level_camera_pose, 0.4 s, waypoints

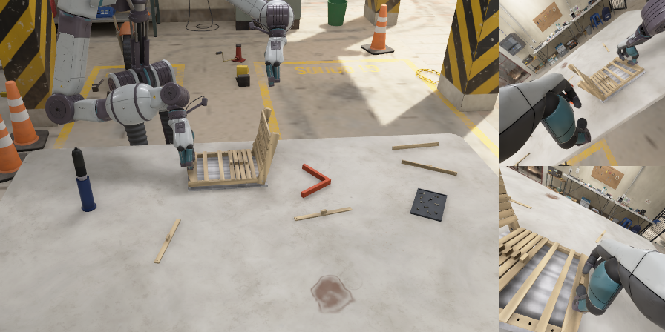R -202 926 1435, 14 99 -3, 3 -4 -100, 18, tips 24 30 134, 26 83 135, 8 54 92. L 86 730 1703, 0 100 0, 0 0 100, 15, tips 24 -33 133, 26 -82 135, 9 -55 93. Base. Camera 966, 0 54 84, 100 0 0
R449731609514599497503496400018t500500500i500500500m500500500 L521683676500600500500500600015t500500500i500500500m500500500 B500500500

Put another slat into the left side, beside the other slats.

R449730609514599497503496400014t500503500m500500501
